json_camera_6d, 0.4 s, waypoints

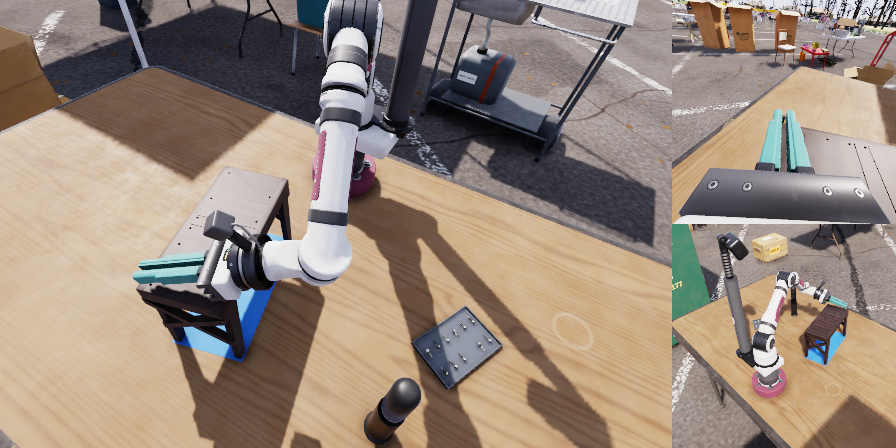R -252 64 452, -97 10 21, 7 -75 65, 6. Camera 619, 7 -65 -76
{"arm": {"position": [-0.252, 0.064, 0.452], "rotation": [-0.229, -0.650, -0.725, 0.065, -0.753, 0.654], "gripper": 0.006}}

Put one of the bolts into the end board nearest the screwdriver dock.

{"arm": {"position": [-0.252, 0.068, 0.456], "rotation": [-0.228, -0.650, -0.725, 0.066, -0.753, 0.655], "gripper": 0.004}}
